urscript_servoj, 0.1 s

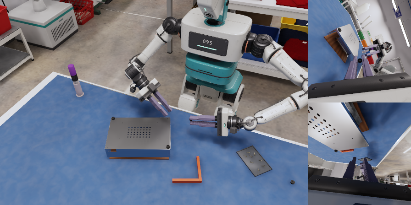R joints 34 32 -22 108 -97 84 -40, 467 -65 160, 11 78 -61, -99 12 -3, 27. L joints 72 62 -103 106 9 30 -51, 455 66 150, 23 -96 -16, -23 -21 95, 16. Torso joints 313. Base. Camera 1268 360 1111, -61 -38 -70, -49 87 -5
servoj([0.5927, 0.5550, -0.3875, 1.8800, -1.6876, 1.4667, -0.7063]) # right
rq_move(202) # right
servoj([1.2562, 1.0799, -1.7946, 1.8534, 0.1608, 0.5193, -0.8848]) # left
rq_move(222) # left
set_torso([0.313])
set_base([0.000, 0.000, 0.0000])

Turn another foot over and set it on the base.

servoj([1.1128, 0.9970, -1.6375, 1.9122, 0.3154, 0.3151, -0.9429]) # left
rq_move(232) # left
set_base([0.000, 0.000, -0.0001])
